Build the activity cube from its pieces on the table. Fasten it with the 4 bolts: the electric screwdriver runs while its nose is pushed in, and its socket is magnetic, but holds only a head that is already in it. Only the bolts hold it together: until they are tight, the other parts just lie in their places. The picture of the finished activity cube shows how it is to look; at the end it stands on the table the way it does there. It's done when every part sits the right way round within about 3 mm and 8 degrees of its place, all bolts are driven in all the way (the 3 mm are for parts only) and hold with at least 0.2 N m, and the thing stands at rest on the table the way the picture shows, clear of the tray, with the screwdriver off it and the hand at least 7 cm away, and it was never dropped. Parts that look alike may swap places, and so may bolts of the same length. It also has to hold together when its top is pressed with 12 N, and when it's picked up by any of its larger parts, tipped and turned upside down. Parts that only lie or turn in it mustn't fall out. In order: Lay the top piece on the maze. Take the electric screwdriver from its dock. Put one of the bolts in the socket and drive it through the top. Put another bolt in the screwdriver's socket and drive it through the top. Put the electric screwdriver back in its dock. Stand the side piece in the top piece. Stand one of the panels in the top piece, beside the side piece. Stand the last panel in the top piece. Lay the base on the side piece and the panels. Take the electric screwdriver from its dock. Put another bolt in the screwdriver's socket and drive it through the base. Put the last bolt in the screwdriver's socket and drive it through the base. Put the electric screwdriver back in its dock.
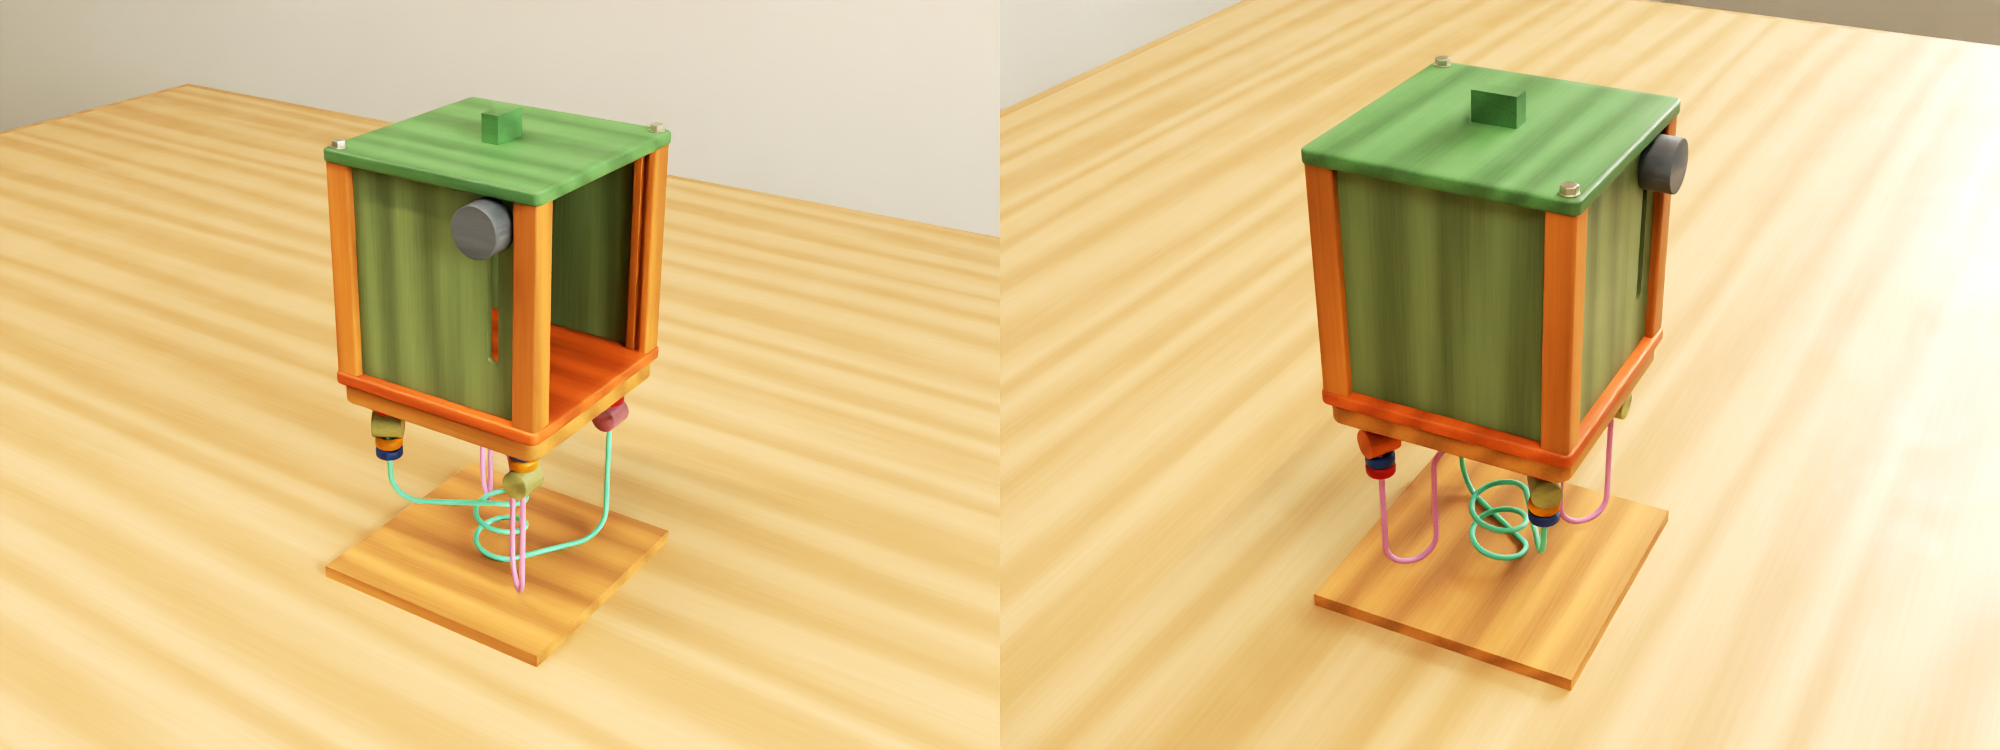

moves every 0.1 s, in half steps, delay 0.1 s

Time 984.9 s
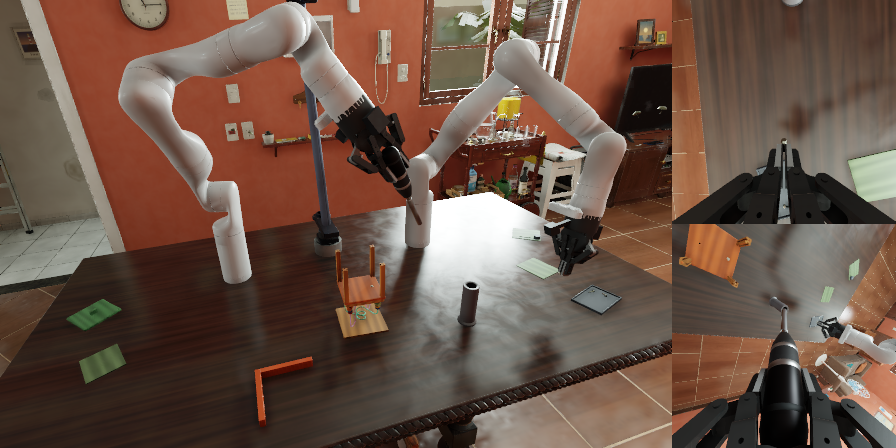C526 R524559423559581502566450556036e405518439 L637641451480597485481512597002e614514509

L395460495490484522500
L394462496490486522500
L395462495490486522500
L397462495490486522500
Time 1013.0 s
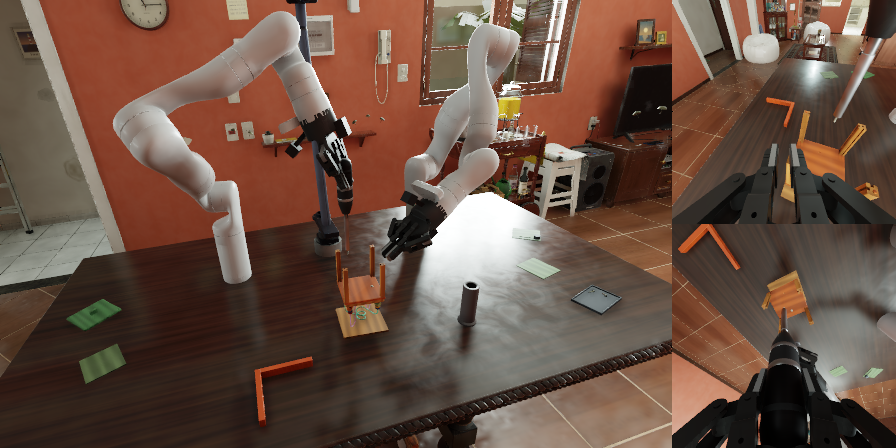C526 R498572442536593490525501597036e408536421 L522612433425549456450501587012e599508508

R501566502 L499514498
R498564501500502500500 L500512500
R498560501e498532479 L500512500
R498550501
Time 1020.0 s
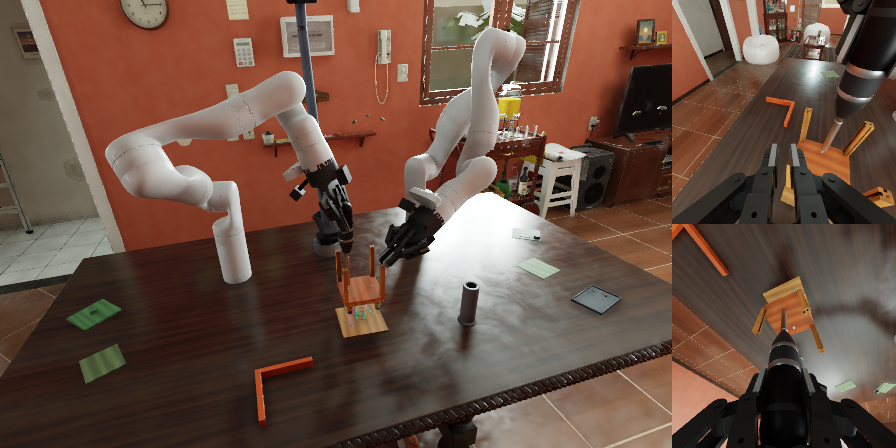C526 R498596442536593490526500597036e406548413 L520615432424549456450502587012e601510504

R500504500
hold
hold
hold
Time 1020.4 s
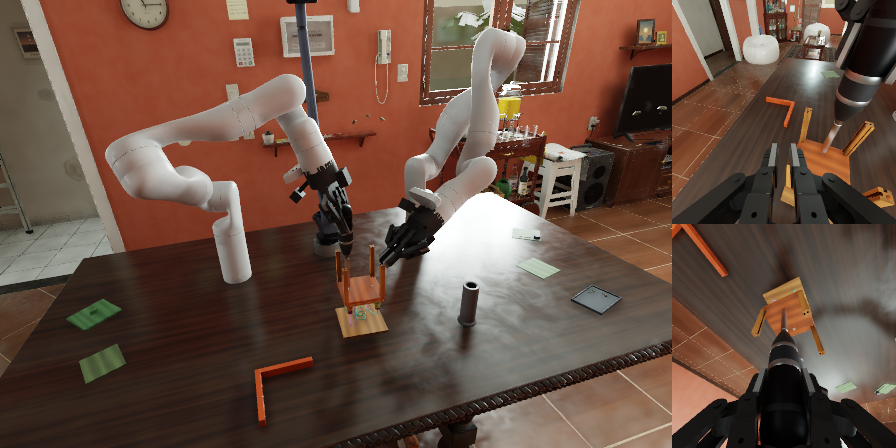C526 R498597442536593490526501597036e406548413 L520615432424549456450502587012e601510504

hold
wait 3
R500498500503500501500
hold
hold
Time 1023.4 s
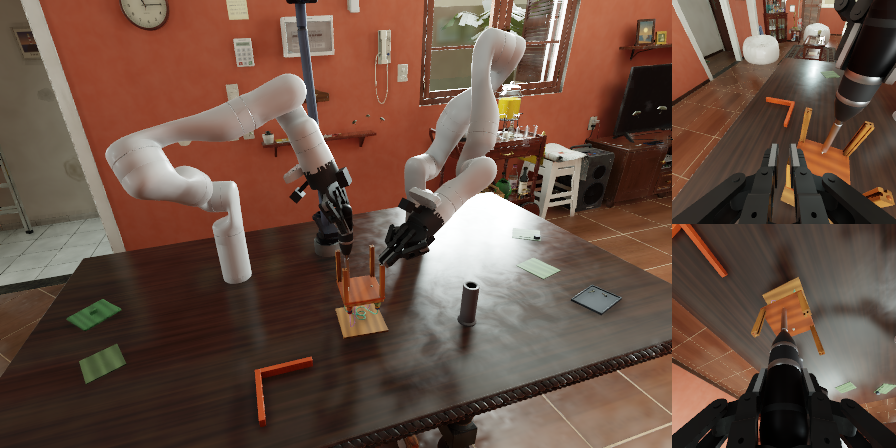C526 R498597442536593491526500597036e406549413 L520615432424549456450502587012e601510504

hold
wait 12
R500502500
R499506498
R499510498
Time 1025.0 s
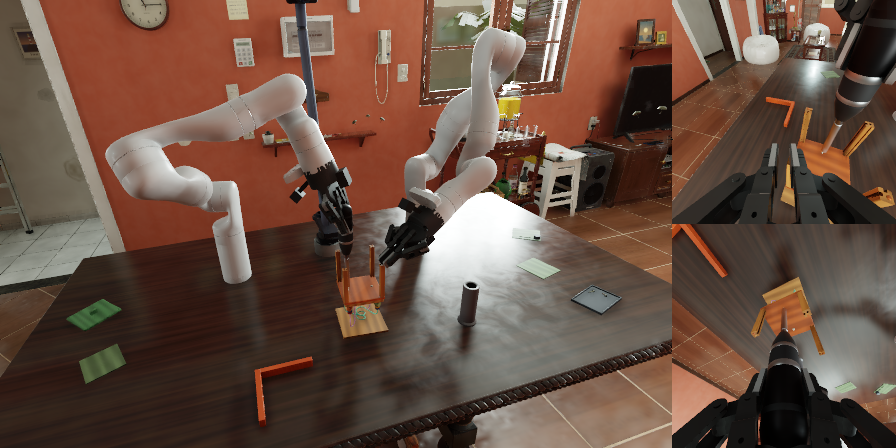C526 R498597442536593491526500597036e406549413 L520615432424549456450502587012e601510504

R498512501
R498512501
R498514501
R499512498
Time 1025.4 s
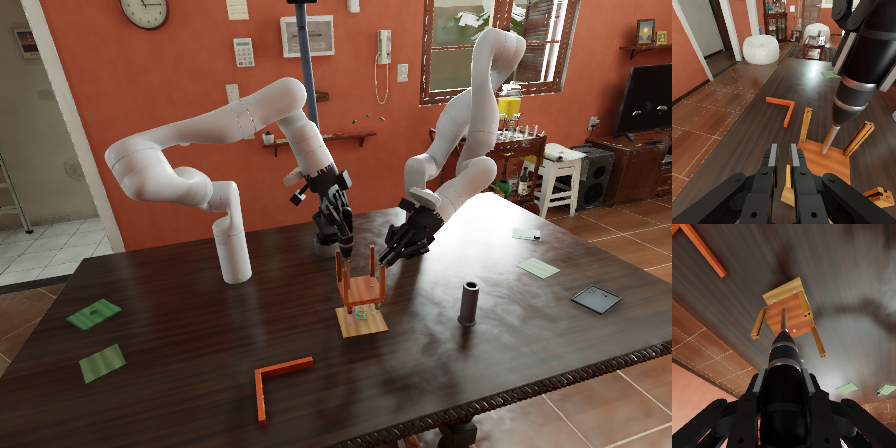C526 R498599442536593490526500597036e405549412 L520615432424549456450502587012e601510504

hold
R500510500
R500512500
hold
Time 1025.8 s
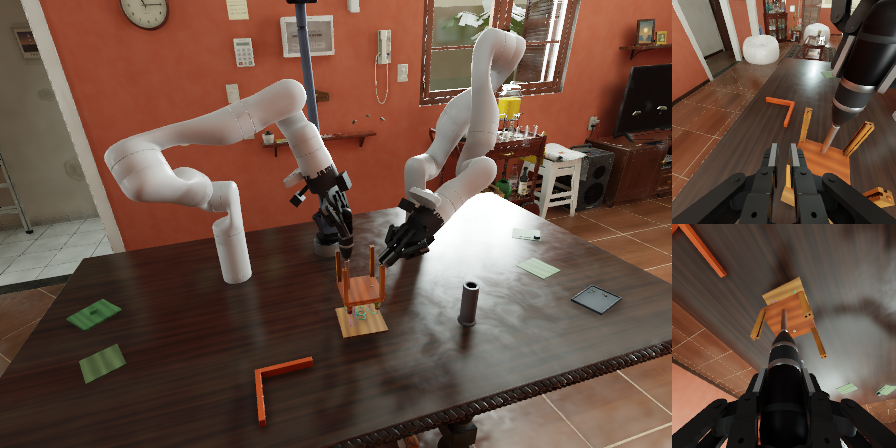C526 R498600441536593490526500597036e405550412 L520615432424549456450502587012e601510504

R500512500
hold
R500514500
R498514501
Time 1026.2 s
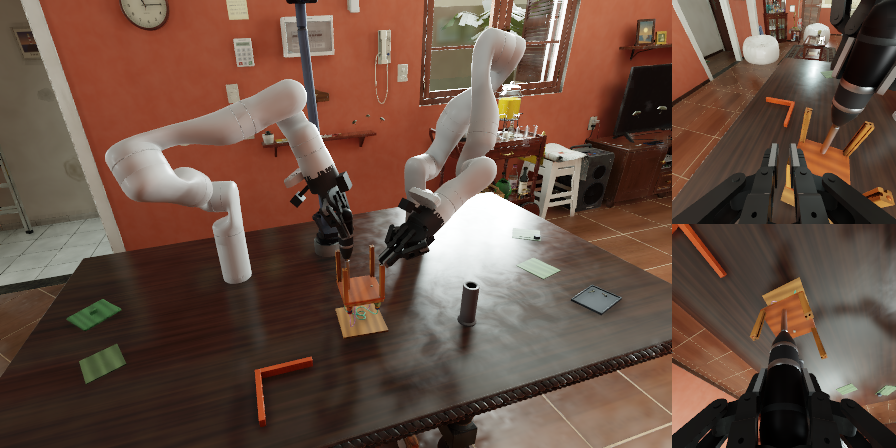C526 R498600441536593490526500597036e405550412 L520615432424549456450502587012e601510504

hold
R498516501
R500516500
hold
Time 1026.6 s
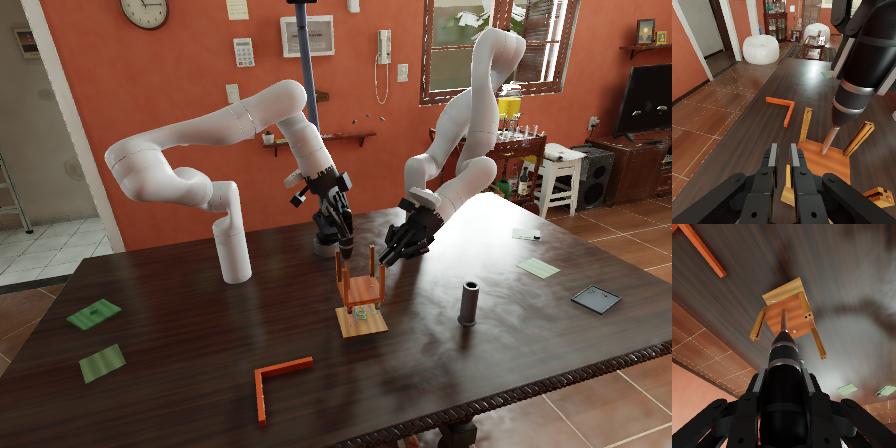C526 R498600442536593490526500597036e405550412 L520615432424549456450502587012e601510504

hold
hold
hold
hold
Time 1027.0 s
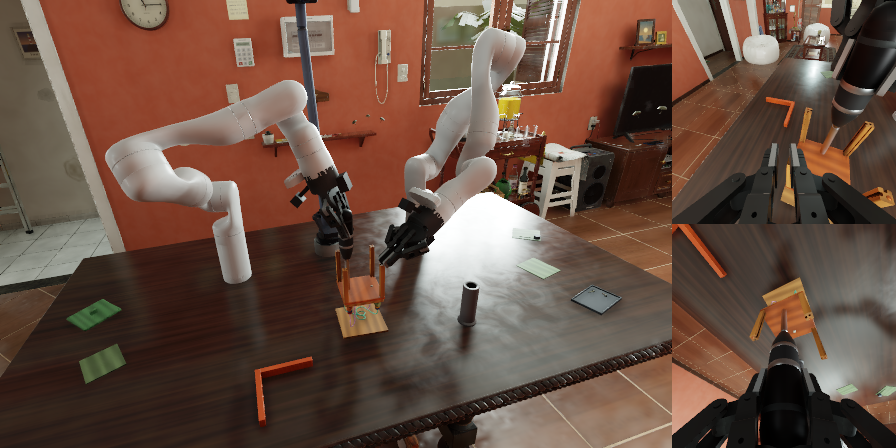C526 R498600442536593490526501597036e406550412 L520615432424549456450502587012e601510504

hold
hold
hold
hold
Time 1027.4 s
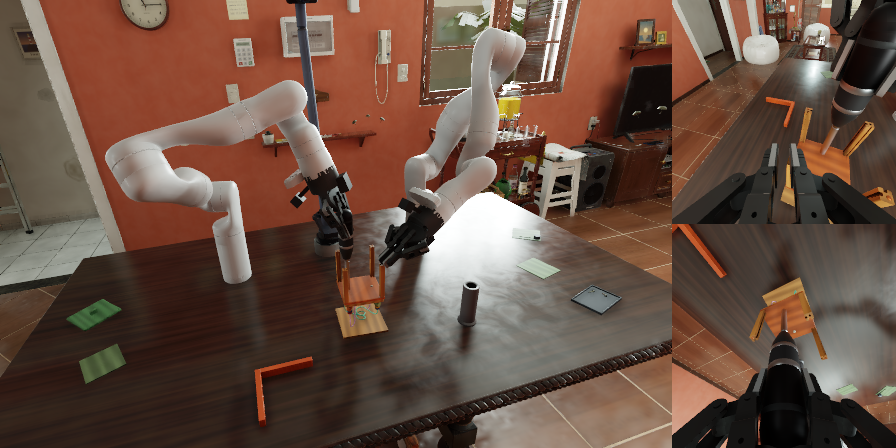C526 R498600442536593490526500597036e405550412 L520615432424549456450502587012e601510504

hold
hold
hold
hold
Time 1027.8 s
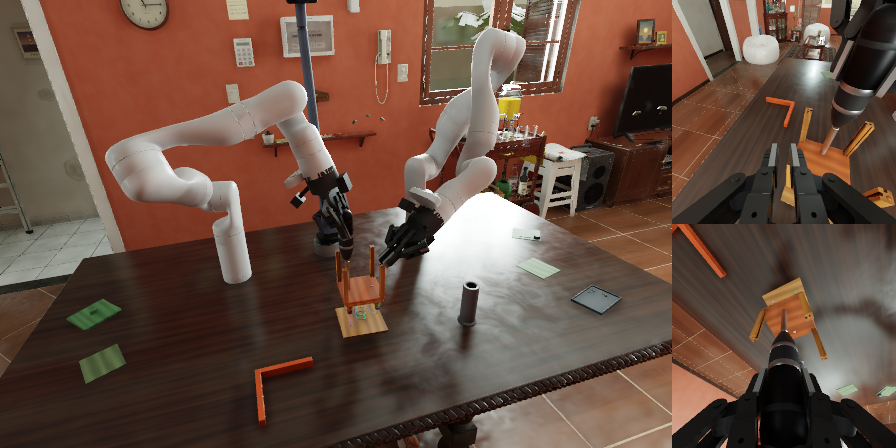C526 R498601442536593490526500597036e405550412 L520615432424549456450502587012e601510504

hold
hold
hold
hold
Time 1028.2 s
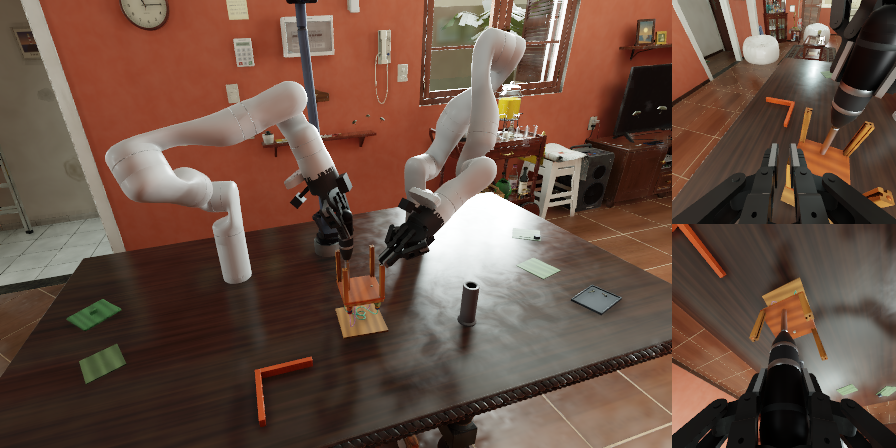C526 R498601442536593490526500597036e405550412 L520615432424549456450502587012e601510504

hold
hold
hold
hold
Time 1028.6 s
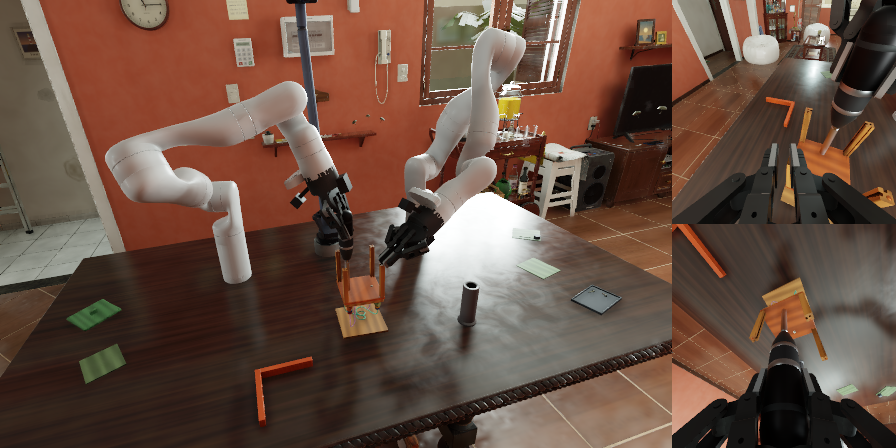C526 R498601442536593490526500597036e405550412 L520615432424549456450502587012e601510504

hold
hold
hold
hold
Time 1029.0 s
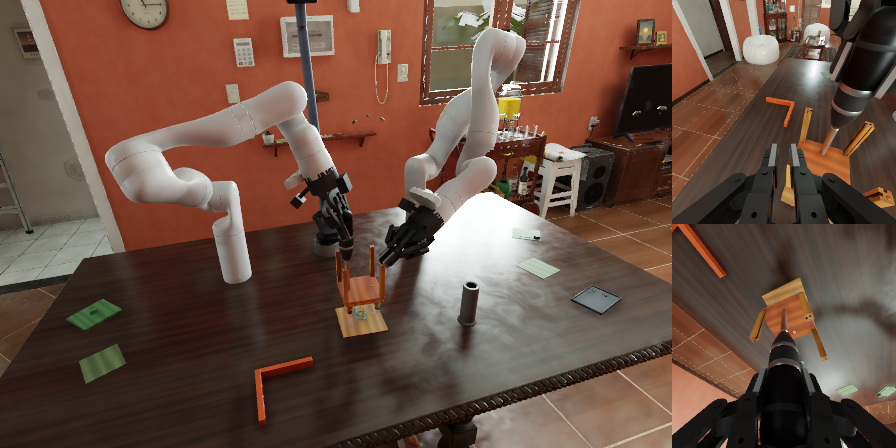C526 R498601441536593490526500597036e405550412 L520615432424549456451502587012e601510504

hold
hold
hold
hold
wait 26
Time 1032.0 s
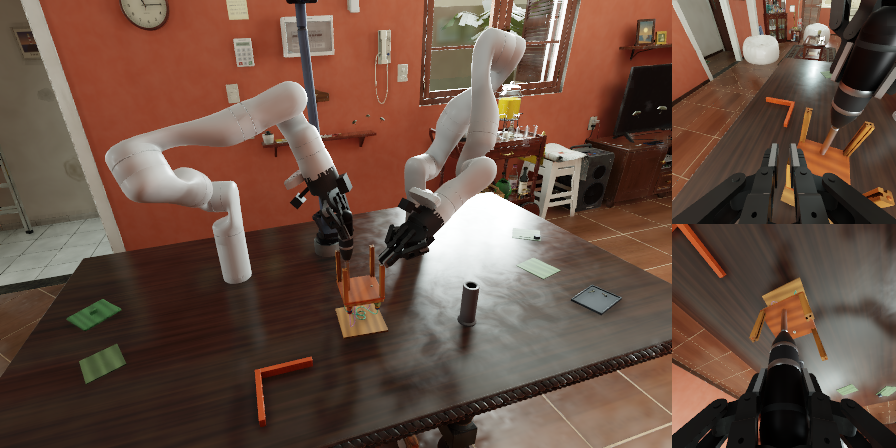C526 R498601441536593490526500597036e405550412 L520615432424549456451502587012e601510504

hold
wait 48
R498504501
R498490501
R498472501
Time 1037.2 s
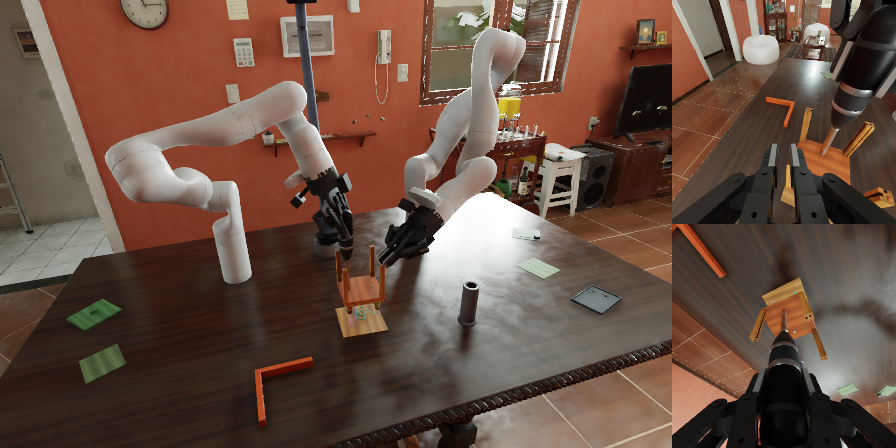C526 R498600442536593490526500597036e405550412 L520615432424549456451502587012e601510504

R500454500e506482508
R502434499
R502432499
R501432502 L505508502
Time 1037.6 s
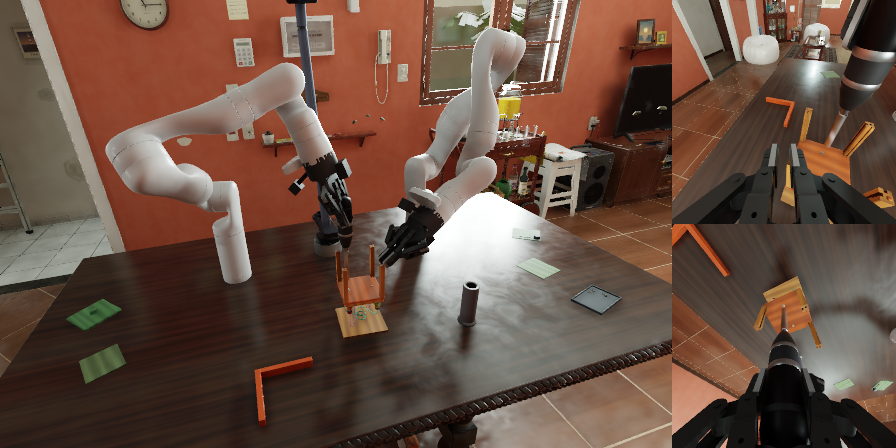C526 R498591441535593491526499597036e406546414 L520615432424549456451502587012e601510504

R501432502 L515500509
R501432502e511468521 L530490518501500497530
R506430499 L543476529504498498500
R517434499500502500500 L556470533509494500500
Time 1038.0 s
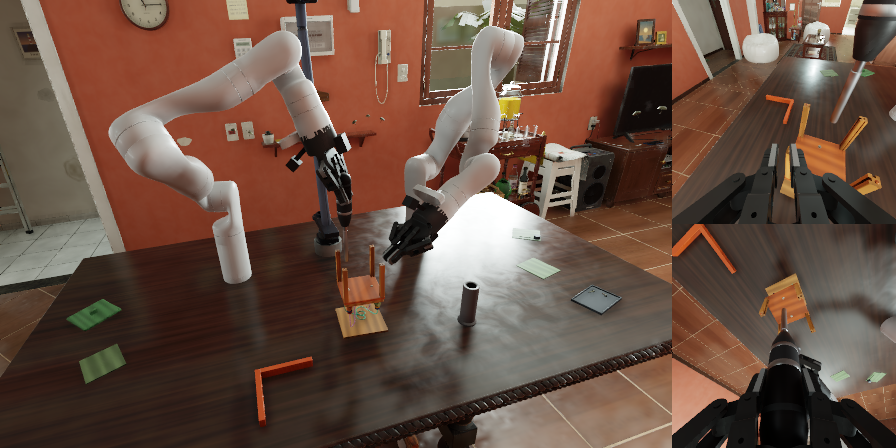C526 R498577442535593491525499597036e407539419 L524614435425549456450501587020e601509507

R547444497500506500500 L563486540521484504500
R575462498500510500500 L565504544532476508500
R590478496498512501500e590478531 L566514546537472510500
R593488494497512499500 L565518544539472509500
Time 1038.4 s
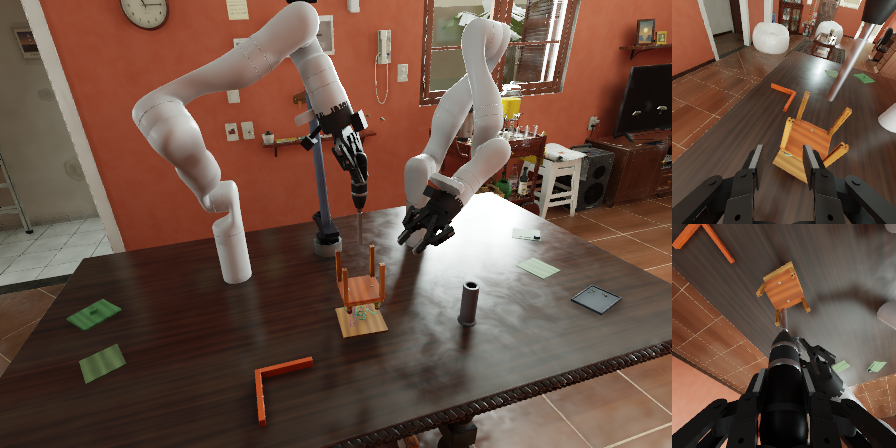C526 R509566441534593490530499595036e417532425 L537612443429554455440485578042e597503519

R593494492499512498500 L565520544540472507500
R592494495499512498500 L563518545538472507500
R592496495499512498500e587500534 L566518541538470507500
R592498497499512498500 L567518538538470507500
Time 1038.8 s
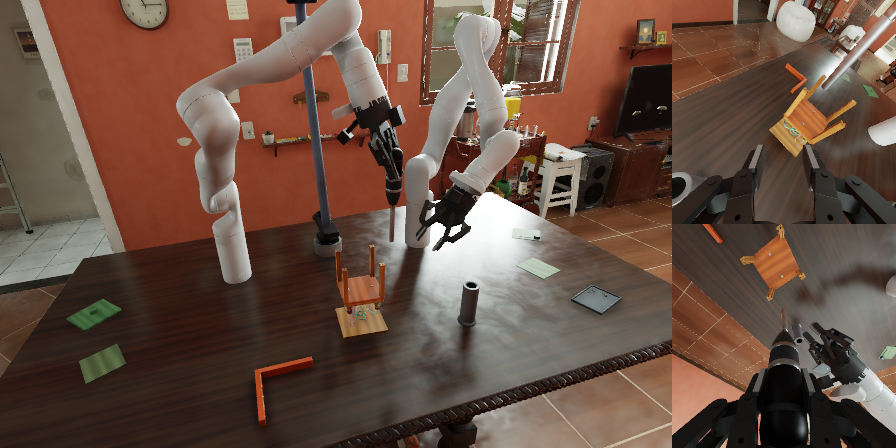C526 R528565440533594488538499592036e435530431 L551616452434562457427462557042e594500526

R594502496497514499500 L571516537538468507500
R598508499497514499500e594514546 L573518538538466507500
R600518498497512499500 L580518537540464507500
R596534495499512498500 L579518536540462507500
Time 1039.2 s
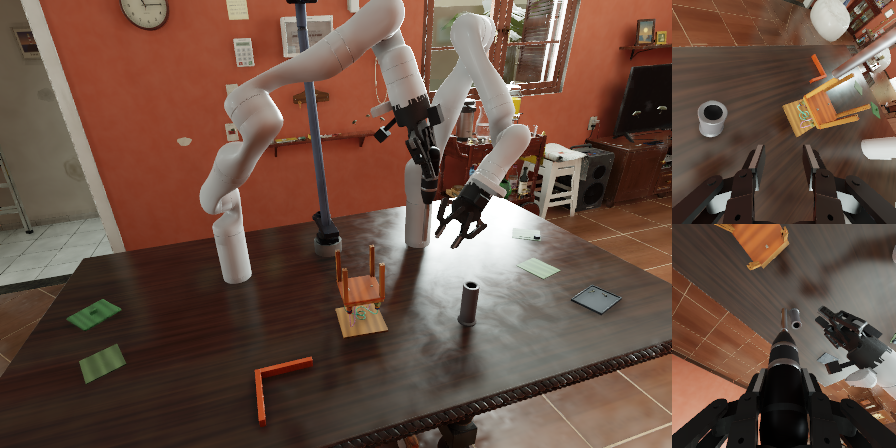C526 R548566440531594485546499589036e455532440 L566620459440570460420446526042e592499530

R592544495499512498500 L582520532538460507500
R585558496497512497500 L585520530538460507500
R578568494497510497500 L592522532539458505500
R565580494497508499500e548552505 L592520532537456504500
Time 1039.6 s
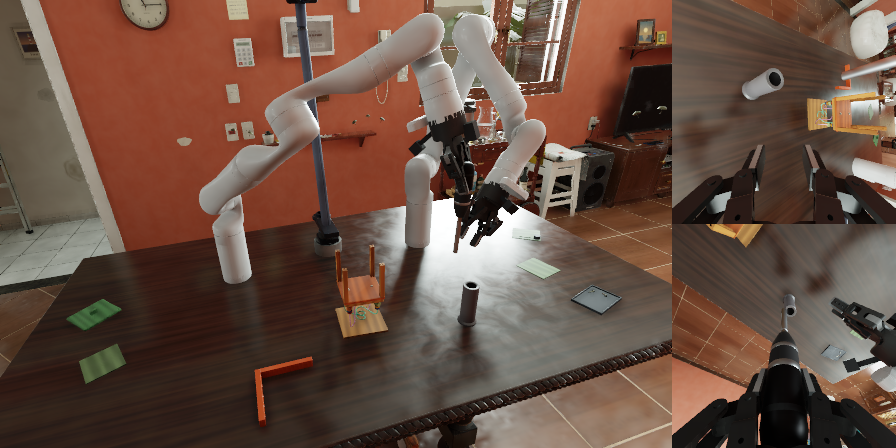C526 R566577439530594482554499584036e473538450 L584624466447577464421440487042e593499530

R550582496499506498500 L591522533537456504500
R530584498 L588522536535454505500
R512580497 L586520541534454503500
R500578496 L584520547533452501500
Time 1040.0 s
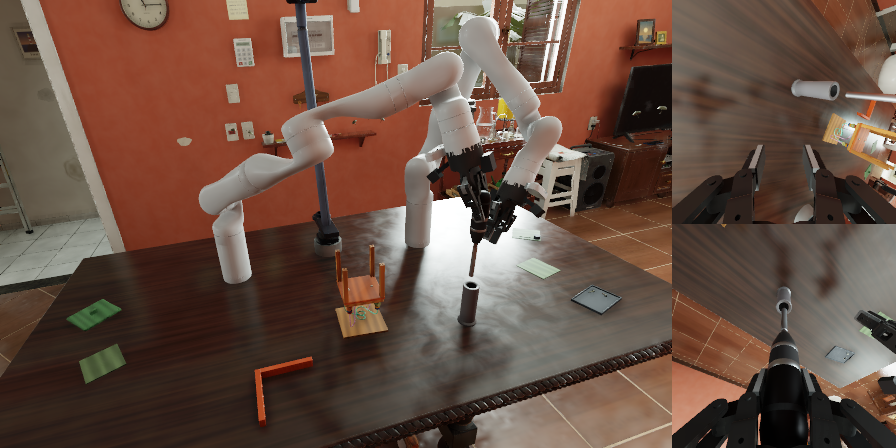C526 R575594438530593480557500582036e480548449 L603629473456584468435445448042e596500528

R498578501e492538462 L580520553531452502500
R500578504 L578520560529450501500
R501578502 L578518564529450501500
R500564500 L576518569528450499500
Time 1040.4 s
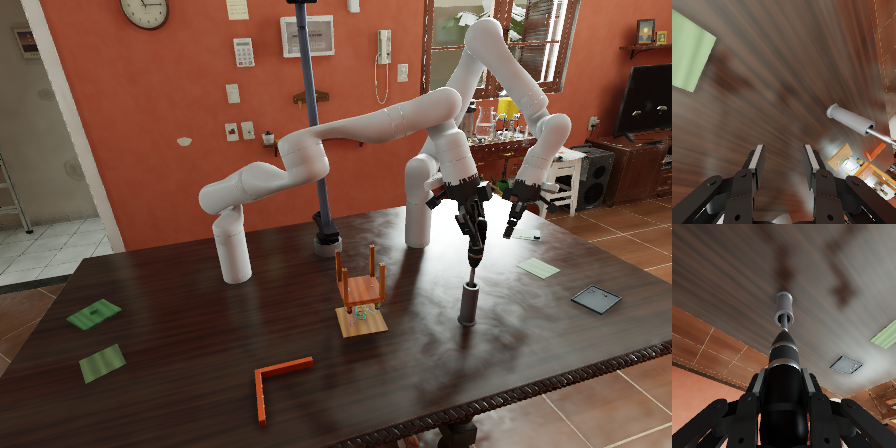C526 R576611438530593480557499582036e478555441 L621633485465590473460459418042e599501527

R500546500 L572520575525450498500
R500526500e503518492 L570520576525448498500
R500520500 L567518573523448499500
R499518498 L566518572523448497500
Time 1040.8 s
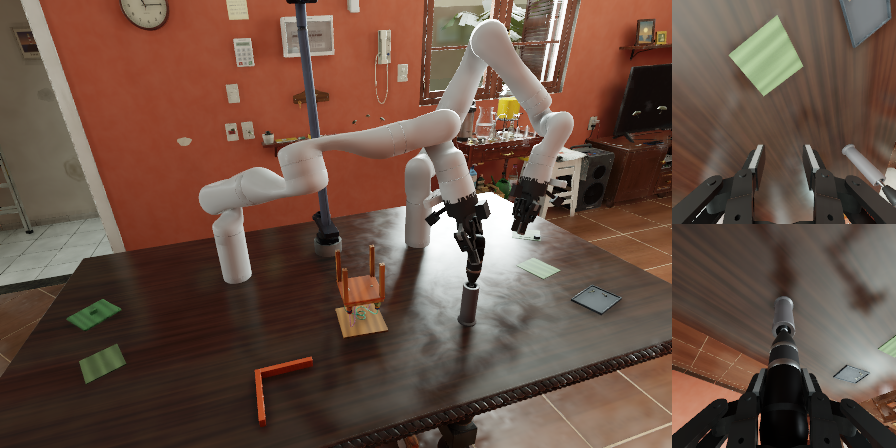C526 R576620438530593480557499582036e478560437 L636637501474594478494476403042e602503526

R500520500 L566520572522448495500
R500518500 L565520570519446494500
R500516500 L564518566517446495500
L565516563517446493500
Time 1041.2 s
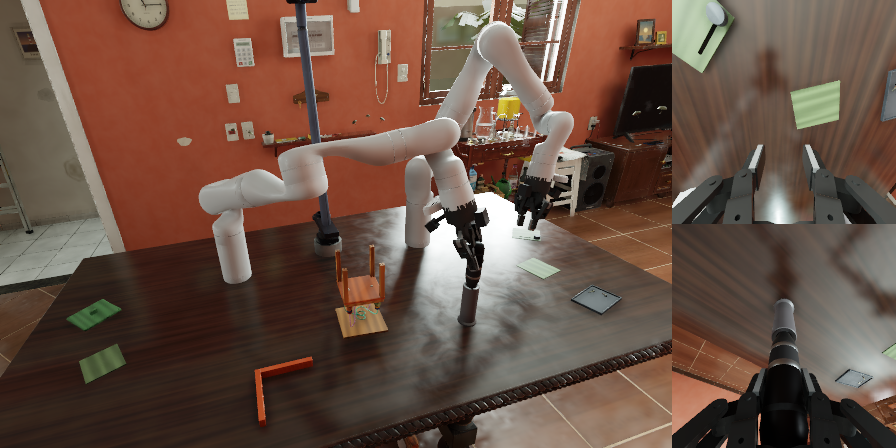C526 R576624438530593480557499582036e477563436 L650641517485597484532489406042e607505525

L562518562515446494500
L565518563514446492500e528520479
R498498501498500501500 L562520562514446492500
L560518559513448490500
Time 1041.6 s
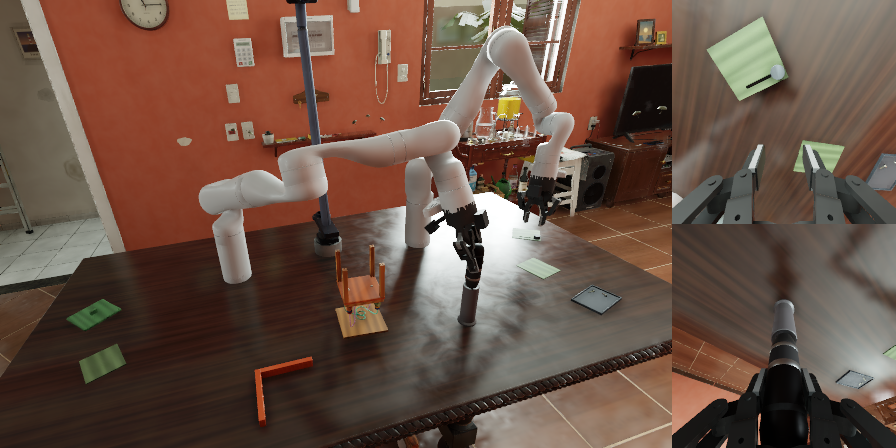C526 R576625438530593480557499582036e477563435 L663645531494599490566496425042e613509522

L557520556511450491500
L550524546510458493500
L537532534508468494500
L521538517505482496500
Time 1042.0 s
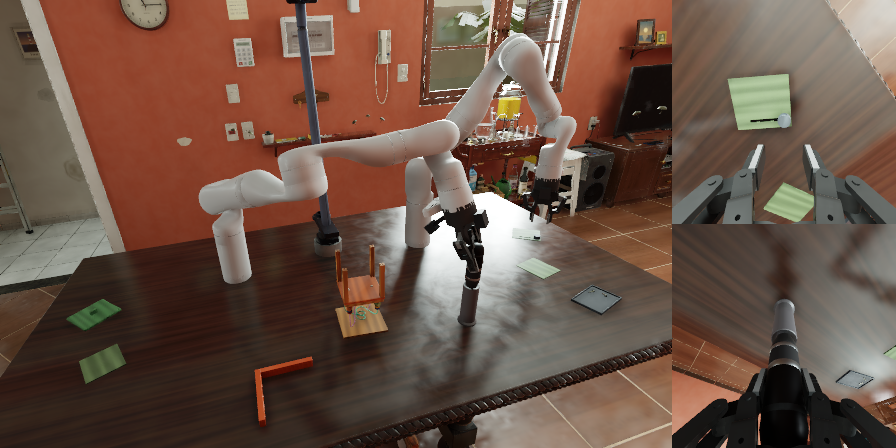C526 R576625438530593480557500582036e477563436 L674650542501600497587497451042e620514518

L508538508
L500524500
L498508501
hold
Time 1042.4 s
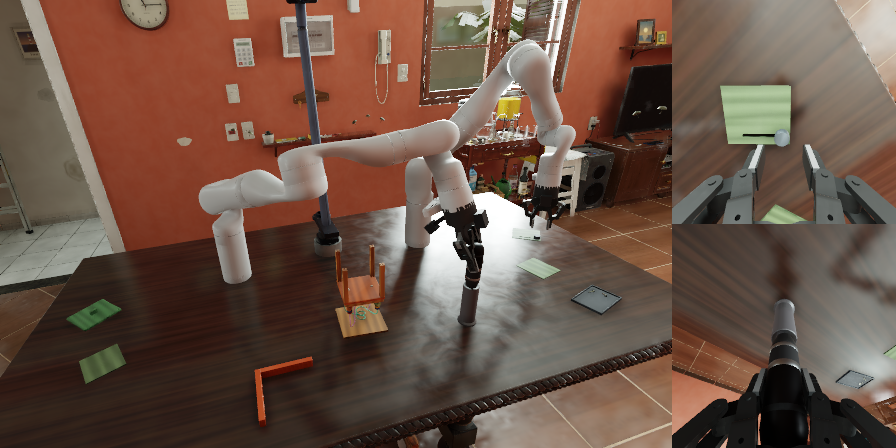C526 R576625438530593480557500582036e477563436 L676656544503600499589497455042e626519516

L499500498
hold
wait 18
R499500498500500500522
hold
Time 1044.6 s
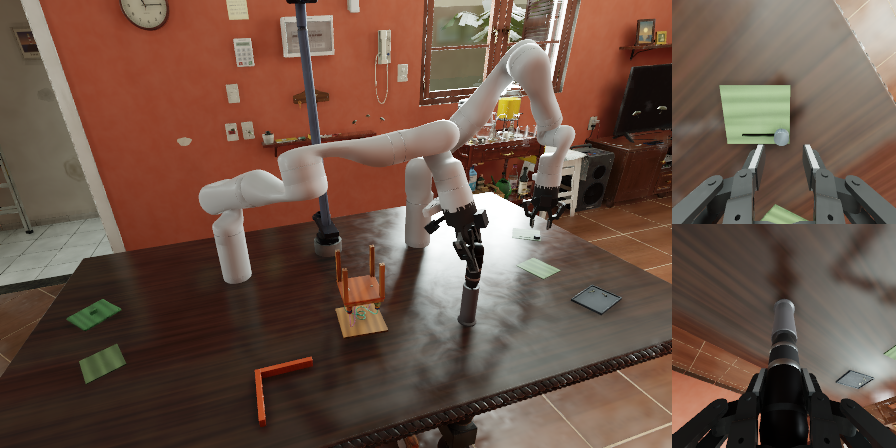C526 R576625438530593480557500582036e477563436 L676656544503600498589496455042e626518516

hold
hold
hold
R501490502
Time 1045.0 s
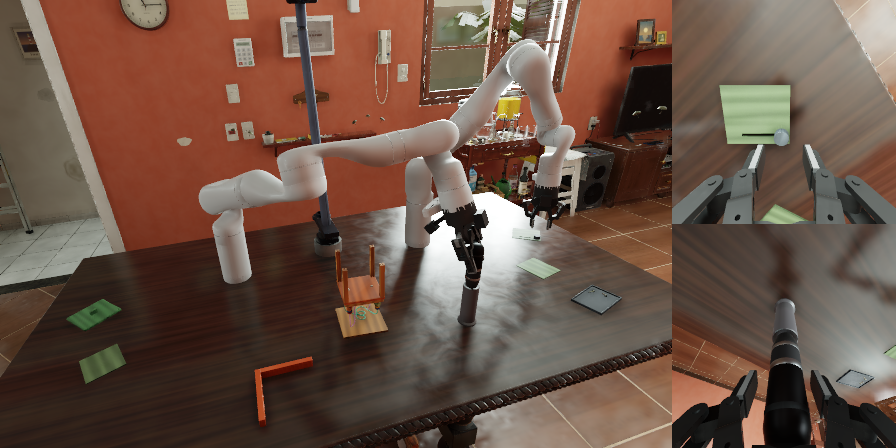C526 R575625438530593480557500582058e477563435 L676656544503600498589496455042e626518516

R502474504
R502452504
R502442504e507476521
R500436500
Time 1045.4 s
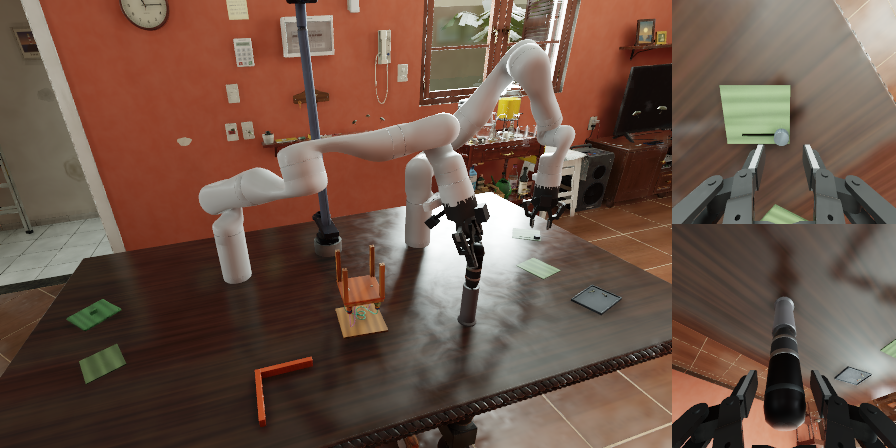C526 R576620438530593480557500582058e477560437 L676656544503600498589496455042e626518516

R499436498
R499444498
R500462500
R499480498
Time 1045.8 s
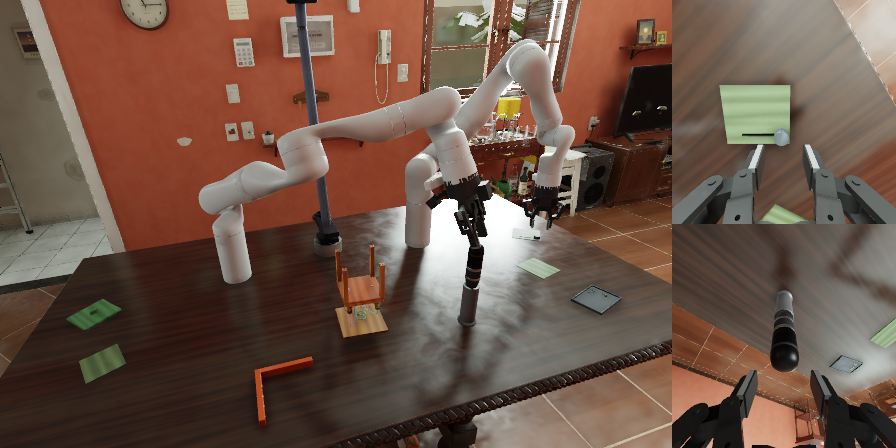C526 R576607438530593480556500583058e478554441 L676656544503600498589496455042e626518516

hold
hold
hold
hold
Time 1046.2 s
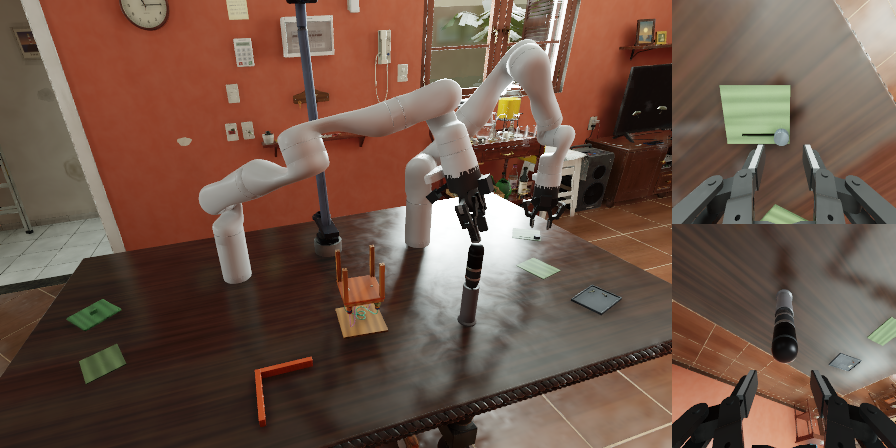C526 R575604438530593480557500582058e478553443 L676656544503600498589496455042e626518516

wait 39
L498512501
L496526502
L494538501501500502500
L497538499
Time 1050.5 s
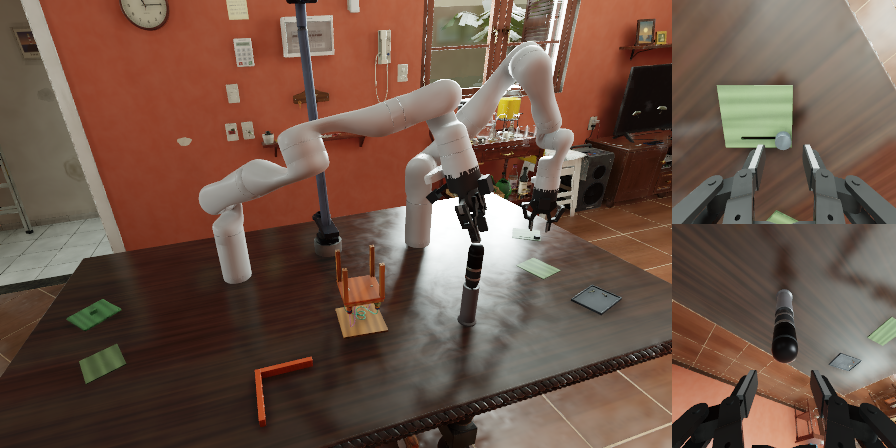C526 R575604438530593480557500582058e478553443 L675658544503600499589497455042e627520516

L497534499
L499522503
L500512500
hold
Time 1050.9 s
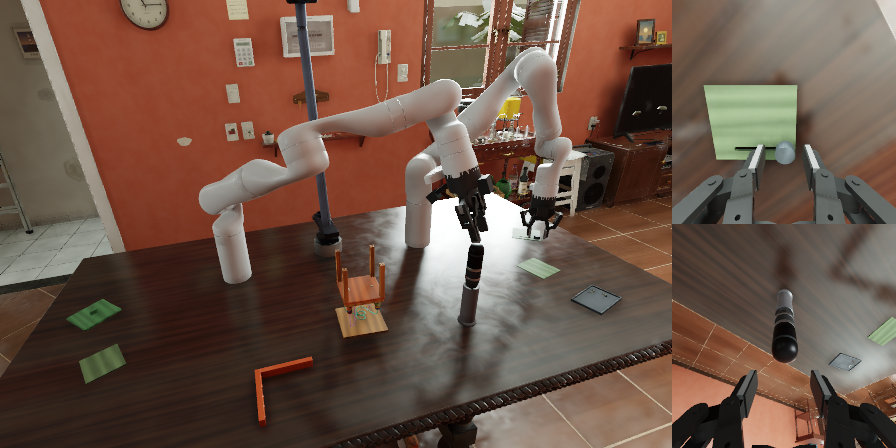C526 R575604438530593480557500582058e478553443 L675666544502600499589497455042e632523516

hold
L500498500500500500460
L500498500500500500460
L500500500500500500460
L500500500
L500500500500500500475
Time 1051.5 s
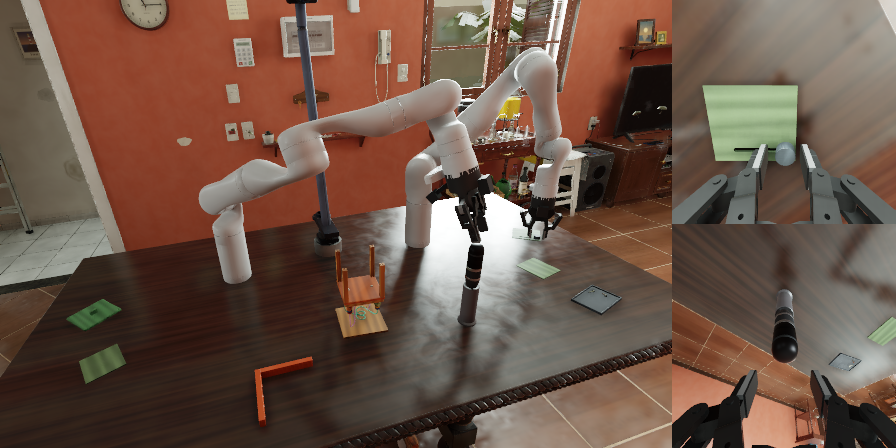C526 R575604438530593480557500582058e478553443 L675666544503600499589497455025e632523517

hold
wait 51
R500498500500502500464 L500498500
R494494501504504498500 L500484500
R484488498508506494500e475500474 L500466500
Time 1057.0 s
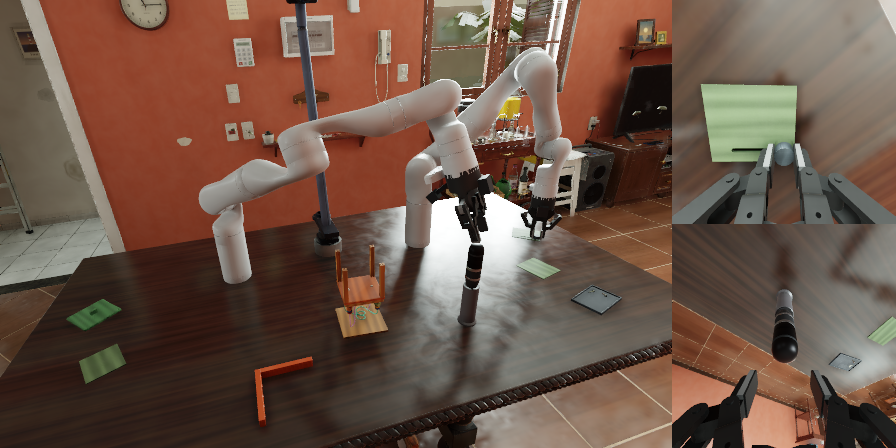C526 R575604438530593479557500582058e478553443 L675666544502600499589497455020e632523517

R469478494514512487500 L499446498
R456470493519516483500 L493436494499504503500
R443456494525520478500 L487422484499510503500
R432448490533524475500e388492422 L475416474498516505500
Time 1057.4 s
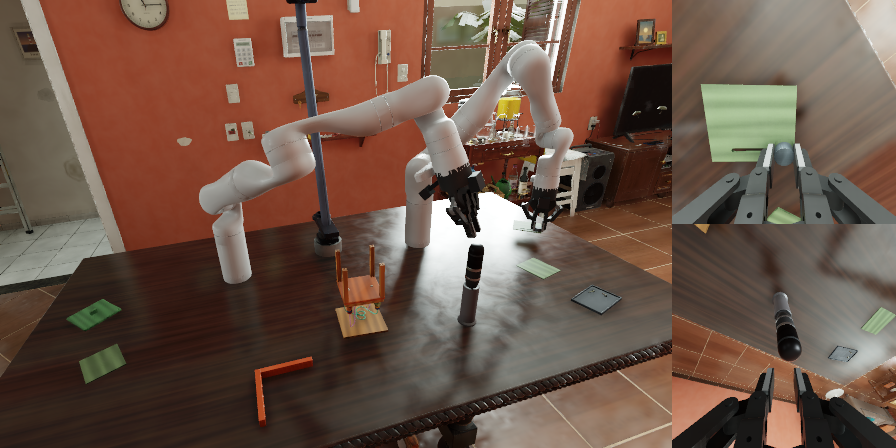C526 R570600437536592485563488577022e469551435 L674656543503600498589497454020e625518517

R425446487537526475500 L467412464496522506500
R424444490540524476500 L460410463497526508500
R422444492542524477500e379514442 L457410462497526508500
R424444492542524477500 L460408463497526508500
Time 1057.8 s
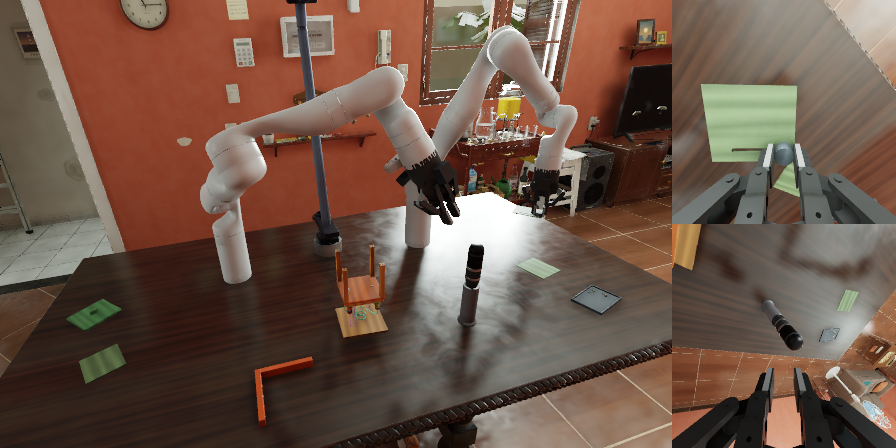C526 R555590436551586499571460558022e444549420 L668637537499600496581499442020e610508519

R427448493543522479500 L460408463496526511500
R431450493542518482500 L461406460496528511500
R451468493536514487500e431538471 L458410459496528511500
R477488497526510491500 L457412456495528509500
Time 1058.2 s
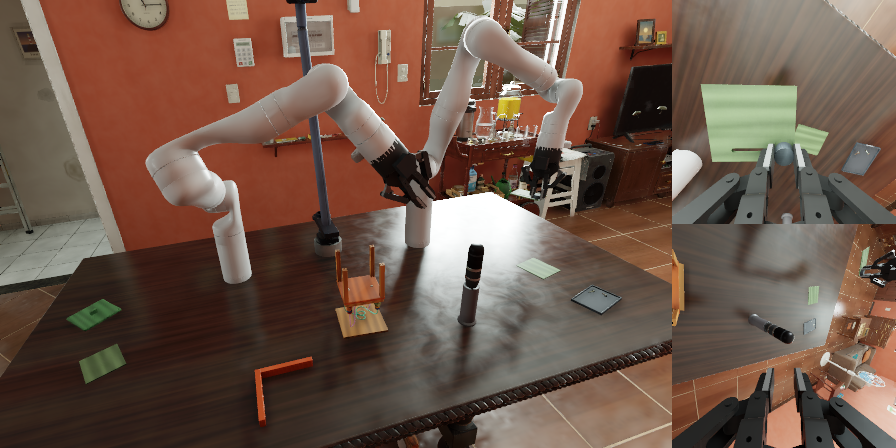C526 R539578434564576513570436531022e420553411 L660618529492600494569501427020e595501524

R502508504517504495500 L452414451495530509500
R513518501 L449418444493532509500
R514516503 L444430437491536510500
L440444432490538511500
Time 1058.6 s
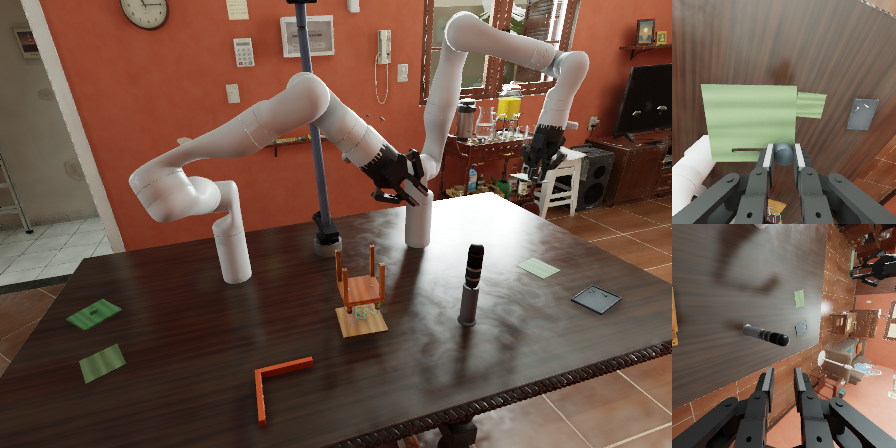C526 R538579434568571519568429518022e416559408 L650600518486599493552501414020e584497531

L437456425488540512500
L437468421486542513500
L433478416484544513500
L431484417483544512500
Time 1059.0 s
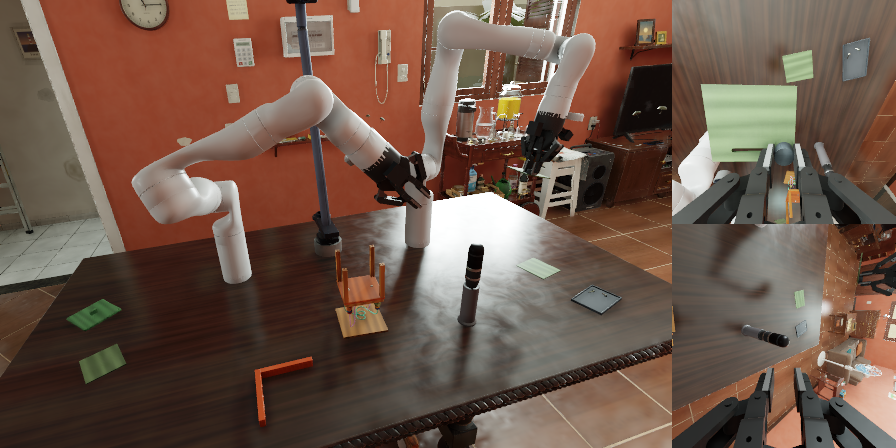C526 R539579434568571520568429519022e417560408 L639591505478597490529497404020e580496533

L426490421482542510500
L424492426481542511500
L418494431479542511500
L411498436478542510500
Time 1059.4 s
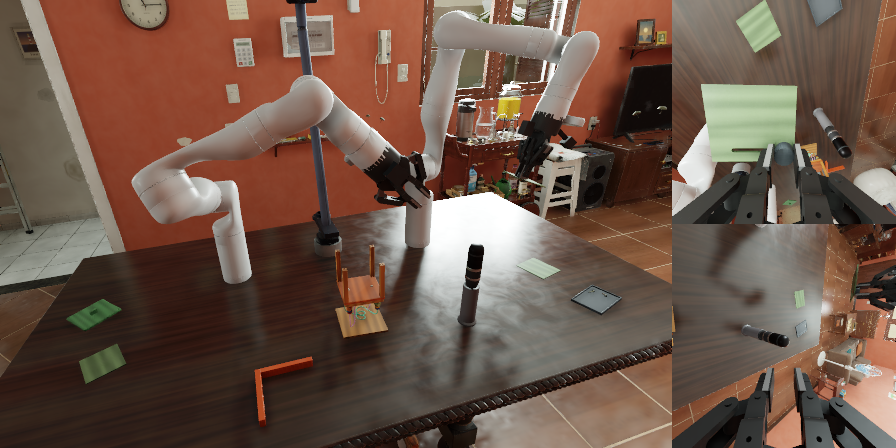C526 R539579434568571520568429519022e417560408 L622587486466593488495485401020e579496532

L408500444477540508500
L409502450477538508500
L408502453475538509500
L403500453475538509500
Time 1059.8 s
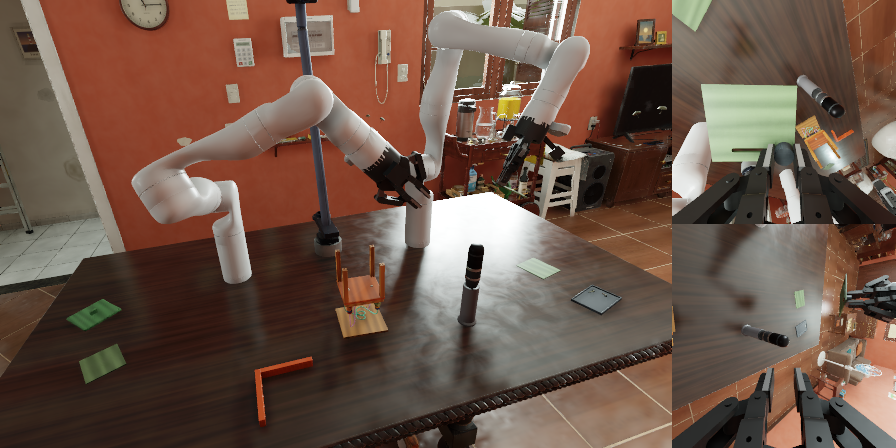C526 R539579434568571520568429519022e417560408 L602587473456589485467469411020e576495533

L403496453473538508500
L401496454473538508500
L403496453470538506500
L403498453468538507500
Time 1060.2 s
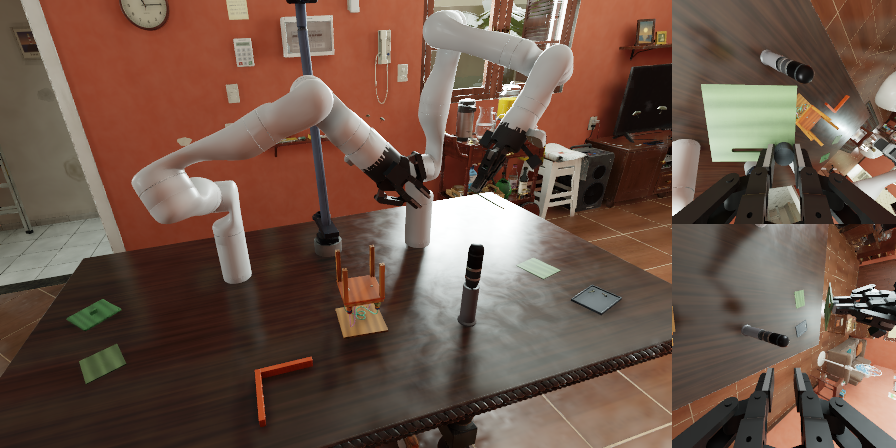C526 R539579434568571520568429519022e417560408 L582587463447583483447452430020e574495534

L406498449466538508500
L406498449466538508500
L416494453468534507500
L431492462472528506500
